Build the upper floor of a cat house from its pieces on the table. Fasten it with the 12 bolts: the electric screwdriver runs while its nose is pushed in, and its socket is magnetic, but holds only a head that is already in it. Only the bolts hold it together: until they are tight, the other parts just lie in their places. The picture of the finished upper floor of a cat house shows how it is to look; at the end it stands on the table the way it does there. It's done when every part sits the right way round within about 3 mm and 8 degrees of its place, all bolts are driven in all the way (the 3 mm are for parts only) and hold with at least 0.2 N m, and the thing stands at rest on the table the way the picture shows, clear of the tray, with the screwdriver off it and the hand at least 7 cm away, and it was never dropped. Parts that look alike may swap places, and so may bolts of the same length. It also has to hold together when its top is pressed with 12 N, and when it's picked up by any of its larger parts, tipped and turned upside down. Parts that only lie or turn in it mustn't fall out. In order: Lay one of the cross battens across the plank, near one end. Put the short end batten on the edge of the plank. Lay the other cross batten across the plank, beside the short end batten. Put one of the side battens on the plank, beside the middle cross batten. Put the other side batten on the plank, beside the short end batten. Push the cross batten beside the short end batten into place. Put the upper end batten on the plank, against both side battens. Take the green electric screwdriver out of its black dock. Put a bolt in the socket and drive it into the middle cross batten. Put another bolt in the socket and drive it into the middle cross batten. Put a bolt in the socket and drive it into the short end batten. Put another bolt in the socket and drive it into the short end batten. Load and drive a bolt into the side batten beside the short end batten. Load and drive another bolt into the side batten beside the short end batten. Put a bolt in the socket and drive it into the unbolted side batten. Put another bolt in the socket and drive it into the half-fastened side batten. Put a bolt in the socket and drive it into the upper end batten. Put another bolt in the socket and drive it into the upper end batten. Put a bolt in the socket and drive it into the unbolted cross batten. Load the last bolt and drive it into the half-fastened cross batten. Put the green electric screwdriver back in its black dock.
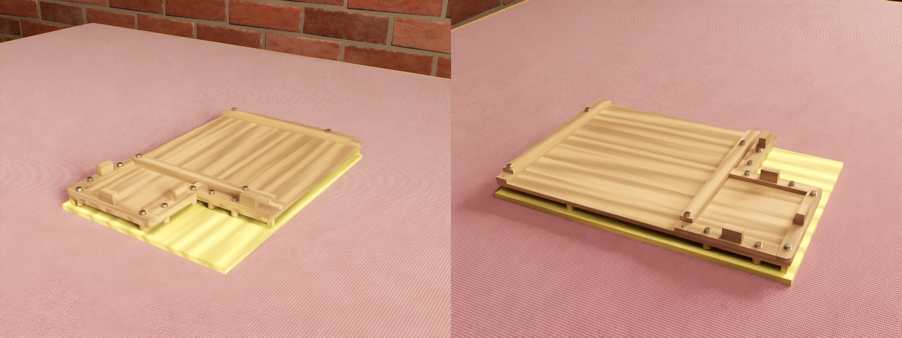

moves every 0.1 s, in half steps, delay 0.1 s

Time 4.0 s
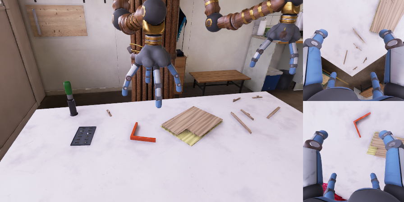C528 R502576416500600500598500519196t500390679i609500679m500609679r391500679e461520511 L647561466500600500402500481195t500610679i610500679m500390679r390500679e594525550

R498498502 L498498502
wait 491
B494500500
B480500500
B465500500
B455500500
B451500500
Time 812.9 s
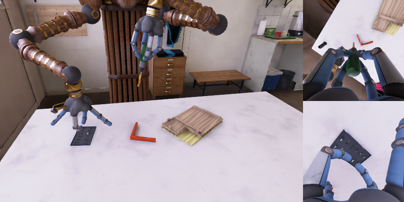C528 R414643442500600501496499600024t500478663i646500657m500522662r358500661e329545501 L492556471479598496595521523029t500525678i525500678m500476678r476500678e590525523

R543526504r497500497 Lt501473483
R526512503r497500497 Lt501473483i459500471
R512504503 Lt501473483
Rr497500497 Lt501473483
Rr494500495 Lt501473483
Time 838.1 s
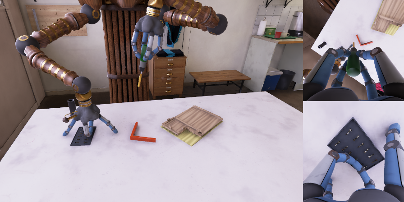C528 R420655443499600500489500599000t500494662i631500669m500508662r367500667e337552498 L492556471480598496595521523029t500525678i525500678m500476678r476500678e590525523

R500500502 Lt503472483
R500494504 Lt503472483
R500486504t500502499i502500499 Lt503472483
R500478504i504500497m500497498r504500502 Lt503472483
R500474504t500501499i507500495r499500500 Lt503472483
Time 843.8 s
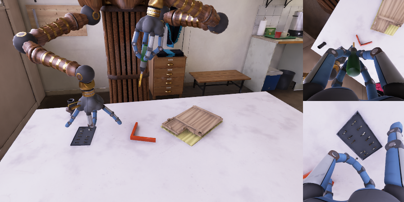C528 R428640446500600500490500600000t500494662i634500667m500507662r367500667e338546495 L492556471480598496595521523029t500525678i525500678m500476678r476500678e591523524

R547454523515530486500 Lt503472482
R540466520518542484500 Lt503472483i459500471
R534478518522550480500e499532510 Lt503472482
R532484517526554477500 L500496504t503472483
R532482515528558477500 Lt503472482
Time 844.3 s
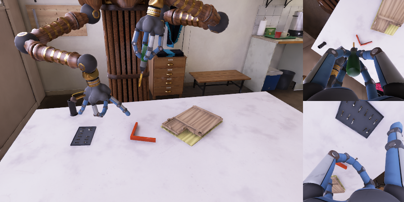C528 R439628451512599510517488598000t500494662i634500667m500507662r367500667e339548495 L492556471480598496595521523029t500525678i525500678m500476678r476500678e591522524

R534482515530560477500 Lt503472482i458500470
R536484516534558478500e497548525 Lt503472482
R536484518536554480500 Lt503472482i459500471
R534484516538550482500 Lt503472482r535501476
R532488515540548484500 Lt503472483
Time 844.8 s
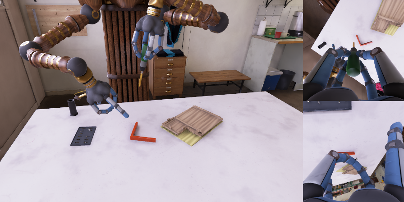C528 R451623456544587523562452562000t500494662i634500667m500507662r367500667e336561502 L492556471480598496595521523029t500525678i525500678m500476678r476500678e591522524

R530488515542548483500e503546528 Lt503472482m501538473
R530486517546548483500 Lt503472482
R532484519549546485500 Lt503472482
R534484520551544485500 Lt503472482
R534484518553538484500e513546527 Lt503472482
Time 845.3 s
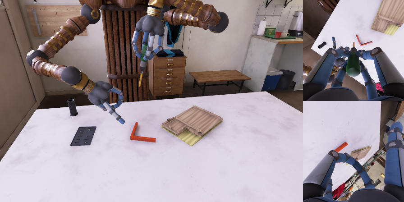C528 R459619459566569530570429509000t500494662i634500667m500507662r367500667e337575511 L492556471480598496595521523029t500525678i525500678m500476678r476500678e591522524

R534484516553534486500 Lt503472482
R534484518555534486500 Lt503472482r535502476
R534486520559534484500e516550539 Lt503472482
R534488518561530483500 Lt503472482
R532488517561526485500 Lt503472482
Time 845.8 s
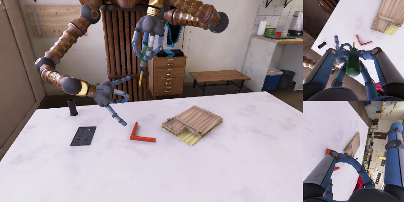C528 R471613465587539531550436441000t500494662i634500667m500507662r367500667e340588520 L492556471480598496595521523029t500525678i525500678m500476678r476500678e591522524

R532488517559522486500 Lt503472482
R530486517559518484500e525542531 Lt503472482
R534486518559516484500 Lt503472482
R534486516555516486500 Lt503472482
R528482515545512487500 Lt503472482
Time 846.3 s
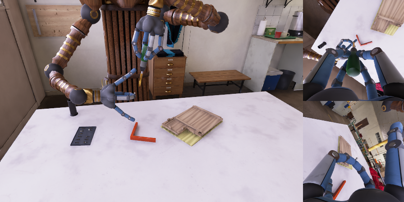C528 R480609468596508526527477406000t500494662i634500667m500507662r367500667e346600531 L492556471480598496595521523029t500525678i525500678m500476678r476500678e591522524

R519480512529508491500e512518519 Lt503472482
R511482509514506497500 Lt503472482
R505484506504502498500 Lt503472482
R502488504 Lt503472482
R502492504500500500500 Lt503472482
